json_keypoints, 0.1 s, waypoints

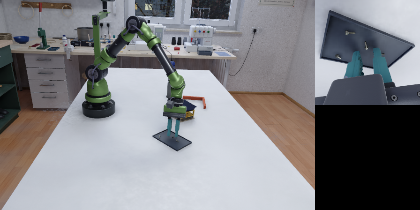R 361 -271 29, -6 -32 -94, 98 -22 1, 22. Camera 222 -1189 571, 7 91 -41, 100 -5 4
{"arm": {"points": [368.2, -232.1, 142.6, 340.3, -266.5, 29.2, 380.8, -275.5, 29.5]}}

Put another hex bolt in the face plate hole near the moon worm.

{"arm": {"points": [367.4, -232.7, 131.2, 344.7, -267.7, 17.7, 374.5, -274.5, 17.9]}}
